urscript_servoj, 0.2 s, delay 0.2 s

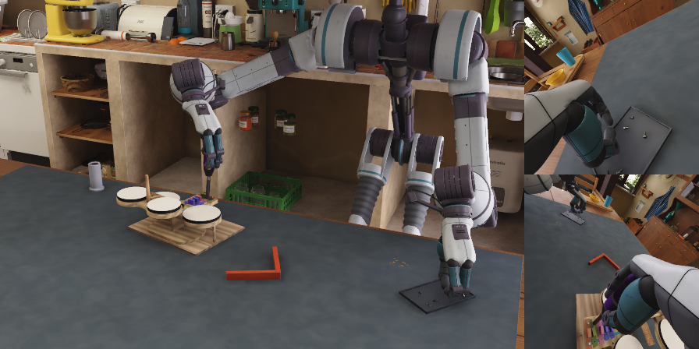R joints 48 62 -8 115 82 -77 -17, 628 -366 953, -1 2 -100, 69 72 1, 24, tips 21 36 153, 34 79 154, 9 82 154. L joints 46 13 0 108 -3 -90 28, 753 330 789, 4 -2 -100, -88 -47 -3, 0, tips 24 -45 133, 27 -72 135, 8 -54 93. Torso joints 421. Base. Camera 2017 472 1547, -84 -41 -37, -44 90 0
servoj([0.8357, 1.0830, -0.1378, 2.0109, 1.4375, -1.3440, -0.2903]) # right
rq_move(203) # right
set_thumb([0.021, 0.036, 0.153]) # right
set_index([0.034, 0.079, 0.154]) # right
set_middle([0.009, 0.082, 0.154]) # right
servoj([0.7983, 0.2267, 0.0017, 1.8770, -0.0586, -1.5641, 0.4886]) # left
rq_move(255) # left
set_thumb([0.024, -0.045, 0.133]) # left
set_index([0.027, -0.072, 0.135]) # left
set_middle([0.008, -0.054, 0.093]) # left
set_torso([0.421])
set_base([0.000, 0.000, 0.0000])

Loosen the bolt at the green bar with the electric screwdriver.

servoj([0.7910, 1.0976, -0.1191, 2.0826, 1.2817, -1.3022, -0.0169]) # right
rq_move(234) # right
set_thumb([0.024, 0.060, 0.145]) # right
set_index([0.031, 0.069, 0.151]) # right
set_middle([0.008, 0.067, 0.147]) # right
set_index([0.027, -0.071, 0.135]) # left
set_middle([0.009, -0.055, 0.093]) # left
set_base([0.000, 0.000, 0.0002])
